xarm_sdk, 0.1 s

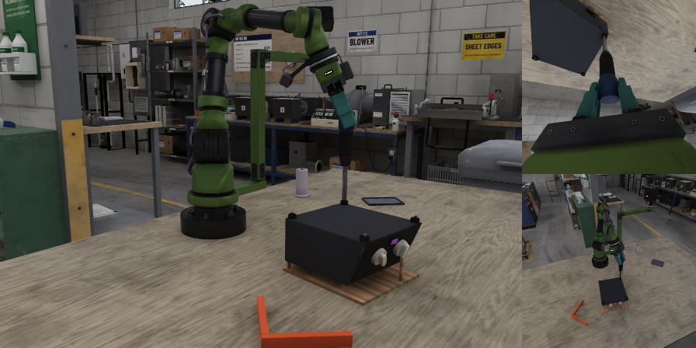R 343 66 297, 35 22 -91, -54 84 0, 34. Camera 821 -805 378, -62 76 -20, 77 64 0
arm.set_servo_cartesian([343.3, 66.2, 296.5, -179.7, 24.6, -146.9])
arm.set_gripper_position(310)

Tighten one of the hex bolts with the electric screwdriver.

arm.set_servo_cartesian([343.3, 66.2, 292.5, -179.8, 24.6, -146.9])
arm.set_gripper_position(8)
